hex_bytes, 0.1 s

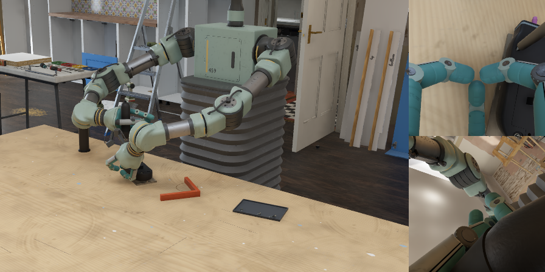R -182 490 1758, 96 1 -28, 28 2 96, 26, tips 0 27 135, 12 13 155, -16 8 156. L -269 649 1715, -42 70 58, 33 -48 82, 8, tips 0 12 132, 10 -6 132, -10 -6 133. Base. Camera 689, 1 29 96, 100 -3 0

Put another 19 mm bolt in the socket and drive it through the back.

8117FF801800800800CDA800800800810802805800800800800800800800800800F13800800800800800800800800800800800800
